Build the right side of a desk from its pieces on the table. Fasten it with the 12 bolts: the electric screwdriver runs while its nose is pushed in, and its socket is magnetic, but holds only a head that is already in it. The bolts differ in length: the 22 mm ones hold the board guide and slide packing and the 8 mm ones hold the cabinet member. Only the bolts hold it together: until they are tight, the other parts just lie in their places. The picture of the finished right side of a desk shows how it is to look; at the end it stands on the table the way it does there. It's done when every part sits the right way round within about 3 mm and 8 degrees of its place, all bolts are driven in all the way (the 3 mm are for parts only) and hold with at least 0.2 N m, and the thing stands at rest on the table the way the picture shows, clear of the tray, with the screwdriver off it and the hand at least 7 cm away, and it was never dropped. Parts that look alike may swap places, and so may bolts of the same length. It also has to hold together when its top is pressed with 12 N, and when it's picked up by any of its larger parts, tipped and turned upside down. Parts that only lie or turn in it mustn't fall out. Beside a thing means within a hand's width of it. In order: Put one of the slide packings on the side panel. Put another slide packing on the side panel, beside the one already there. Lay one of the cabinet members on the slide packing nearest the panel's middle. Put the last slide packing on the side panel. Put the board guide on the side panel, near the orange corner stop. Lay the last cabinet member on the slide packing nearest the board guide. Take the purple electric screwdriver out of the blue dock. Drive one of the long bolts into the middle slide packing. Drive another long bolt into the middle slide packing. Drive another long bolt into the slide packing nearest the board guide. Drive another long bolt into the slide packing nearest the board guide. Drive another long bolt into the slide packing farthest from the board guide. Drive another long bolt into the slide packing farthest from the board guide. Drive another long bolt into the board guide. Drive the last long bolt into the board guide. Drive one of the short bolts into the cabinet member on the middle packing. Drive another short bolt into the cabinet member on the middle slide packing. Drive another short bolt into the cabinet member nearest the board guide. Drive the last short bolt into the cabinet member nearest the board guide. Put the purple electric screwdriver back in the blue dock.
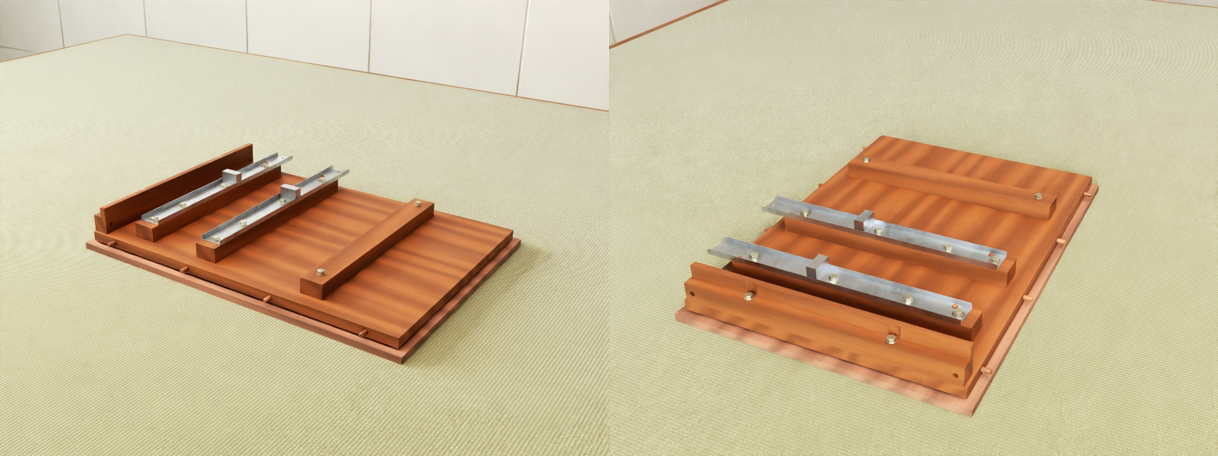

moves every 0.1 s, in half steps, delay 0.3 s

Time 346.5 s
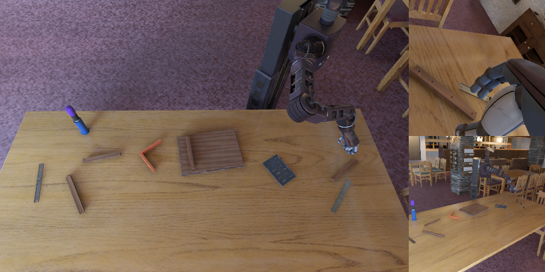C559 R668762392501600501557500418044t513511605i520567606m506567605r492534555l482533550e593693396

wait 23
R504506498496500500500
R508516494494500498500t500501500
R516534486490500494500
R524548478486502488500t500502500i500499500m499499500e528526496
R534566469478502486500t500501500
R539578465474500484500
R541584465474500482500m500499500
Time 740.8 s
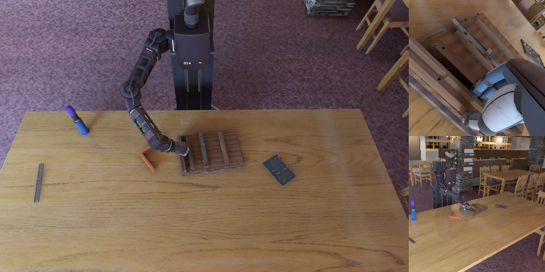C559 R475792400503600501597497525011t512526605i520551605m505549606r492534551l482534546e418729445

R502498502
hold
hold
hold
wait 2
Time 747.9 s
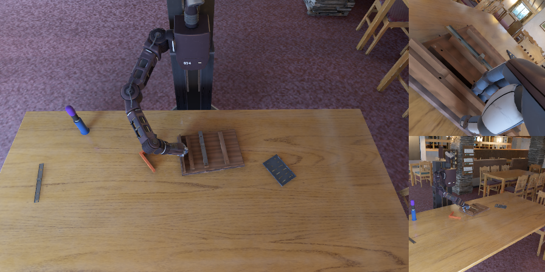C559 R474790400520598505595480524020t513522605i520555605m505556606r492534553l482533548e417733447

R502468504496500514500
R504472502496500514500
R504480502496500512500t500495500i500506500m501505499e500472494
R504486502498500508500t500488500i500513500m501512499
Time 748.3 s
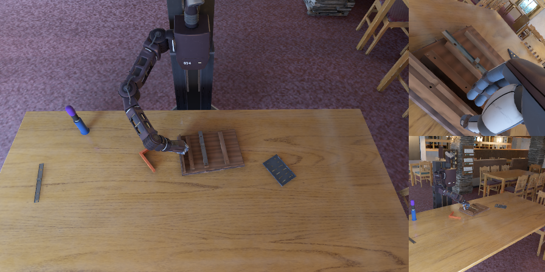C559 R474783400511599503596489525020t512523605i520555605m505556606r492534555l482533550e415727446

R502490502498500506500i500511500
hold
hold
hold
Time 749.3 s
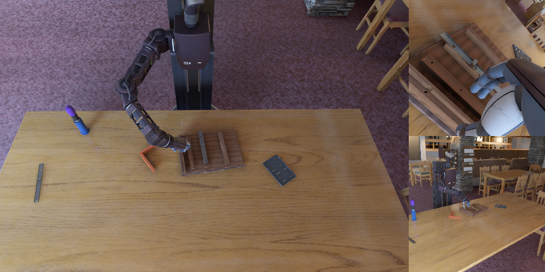C559 R474781400504600501597496525044t512511605i520567605m506568605r492534555l482533550e415723445

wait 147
B500496500
B500489500
B499481500
B499473500
B499465500
B499460500
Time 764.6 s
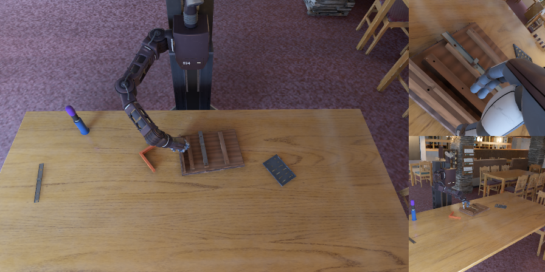C559 R470781400503600501597496525044t512511605i520567605m506568605r492534555l482533550e411723445

B499454500
B499448500
B498443500
B498440499
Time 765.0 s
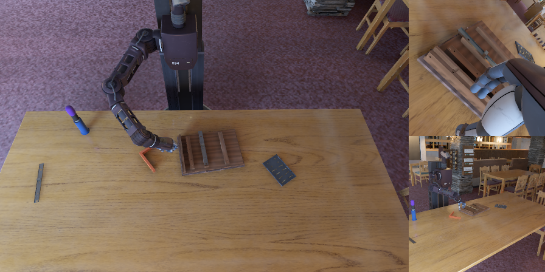C559 R454781399503600501597496525044t512511605i520567605m506568605r492534555l482533550e394723445

B498437499
B498435500
B498434500
B499433500
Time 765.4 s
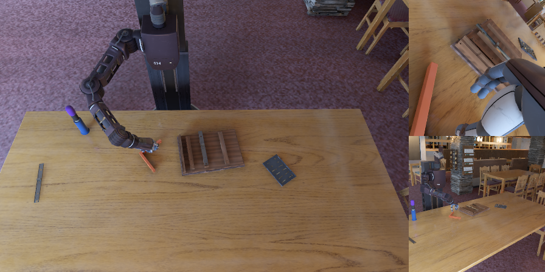C559 R424781399504600501597496524044t512511605i520567605m506568605r492534555l482533550e369723444

B499432500
B498434500
B498437500
B498441500
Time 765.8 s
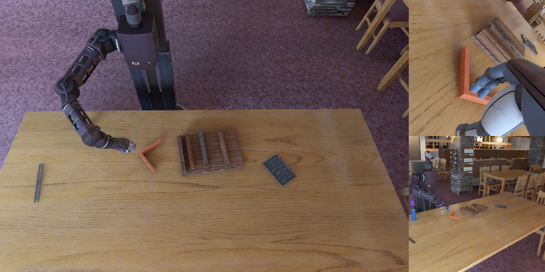C559 R399781398504600501597496524044t512511605i520567605m506568605r492534555l482533550e340723443

B498444500
B499450500
B499455500
B499461500
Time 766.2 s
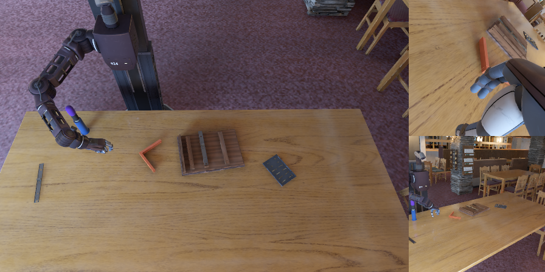C559 R374781398504600501597496524044t512511605i520567605m506568605r492534555l482533550e315723443

B499467500
B499474499
B499481500
B500490500
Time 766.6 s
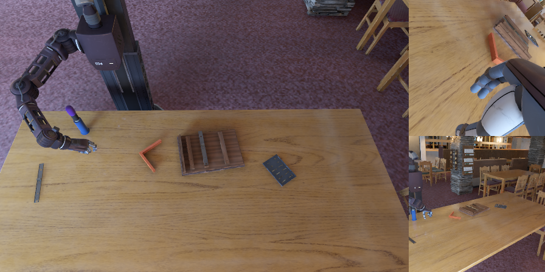C559 R357781397504600501597496524044t512511605i520567605m506568605r492534555l482533550e298723442

hold
hold
hold
hold
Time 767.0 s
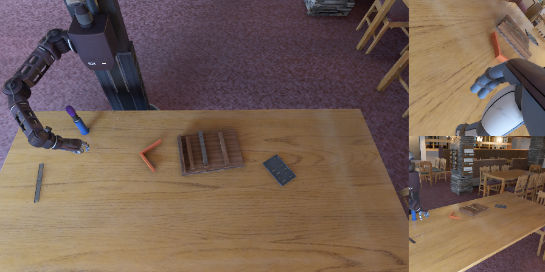C559 R351781397504600501597496524044t512511605i520567605m506568605r492534555l482533550e293723442

hold
hold
hold
hold
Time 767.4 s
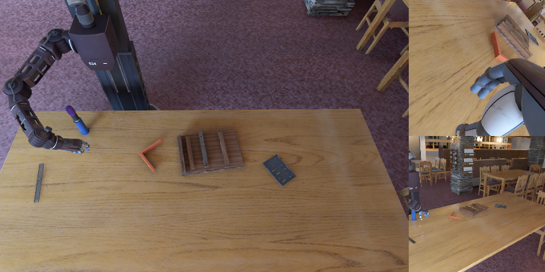C559 R352781397504600501597496524044t512511605i520567605m506568605r492534555l482533550e293723443

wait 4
Rt500499500i500502500m499499500
Rt500494501i498507501m499489496
Rt500486500i496515500m499474480
Rt500482499i495517499m500474469
Rt501485498i498513498m499484468
Ri498507498m500494481
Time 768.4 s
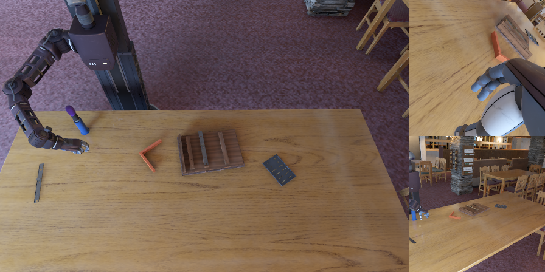C559 R352781397504600501597496524047t512505605i518576606m506553598r492534555l482533550e293723443

Ri497502499m501498492
Rm501499495
Rt500499500
hold
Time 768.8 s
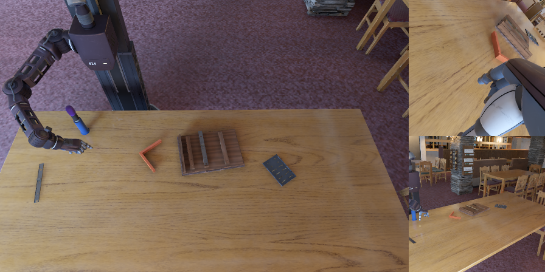C559 R352781397504600501597496524060t513490603i514588604m505537566r492534555l482533550e293723443

hold
Rt500501500i500499500
R498498500500504500500
R492496500500508500500t500504501i500498501
R482492496500516500500
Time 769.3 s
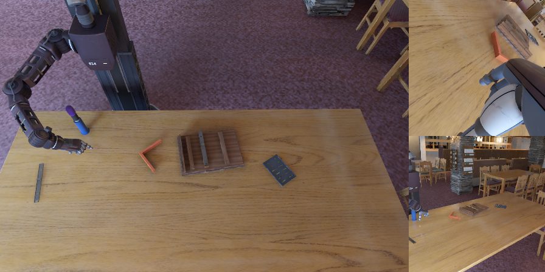C559 R352781397504600501597496524060t513489603i513588604m506537563r492534555l482533550e293723443

R472490494500522500500t500504501i500497500
R462488493500530502500t500504500i500496500
R456484491500538502500t500508500i500495500
R452482491500542502500i500495500
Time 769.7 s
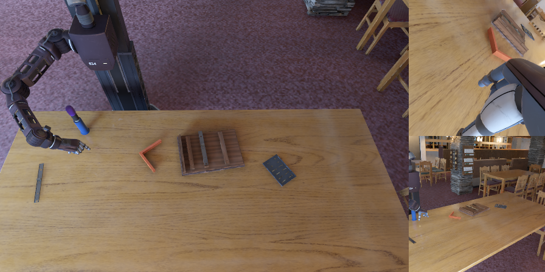C559 R348779396504600501599496515055t513493604i513584605m506537563r492534555l482533550e289722444

R450482489500542500500t499504501i500492501m500500499
R452484491500540500500t500514501i501479500m500500497r500500498l500500498e460478527
R454484491502538500500t501523499i502474497
R454482491502538502500t501528496i502473494m500500497r500500497l501500498
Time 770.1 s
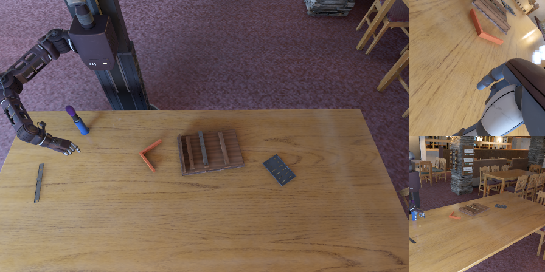C559 R339777394503600500599497489043t513501605i513576606m506537563r492534555l482533550e280719449

R452484489500540502500t502528490i503476490m500500497l501501498
R450484489500542502500t499493500i498512503m500500502r500500502l500500502
R452482489500542502500t499487502i497518505m500500504r500499502l500500501
R454482491502540502500t499487503r500500502l500500501
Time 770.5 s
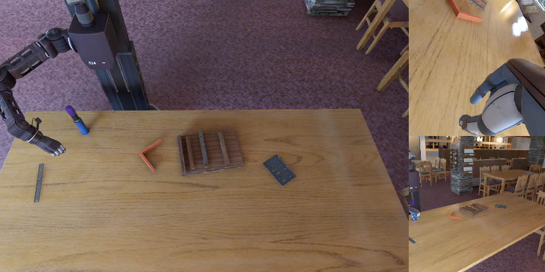C559 R329774391502600500593498463000t514531602i515543600m506537559r492534552l483533547e273715454

R456482489500538500500t500499501i499501501r500500501l500500501
R454484491500538500500e480478520
R452484489500538502500t500503500i500497500
R452484489500538502500
